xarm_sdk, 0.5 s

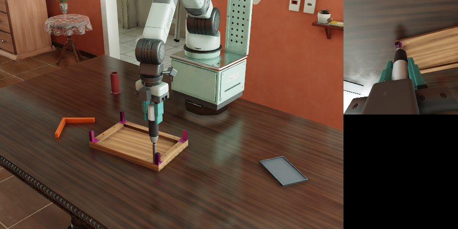R 511 160 199, -2 0 -100, 11 -99 0, 32. Camera 1365 983 815, -67 -58 -46, -65 76 0
arm.set_servo_cartesian([510.7, 160.1, 199.2, -180.0, 1.0, 6.1])
arm.set_gripper_position(294)

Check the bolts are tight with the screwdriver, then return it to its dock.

arm.set_servo_cartesian([511.8, 159.3, 194.4, -179.7, 0.3, 5.9])
arm.set_gripper_position(0)
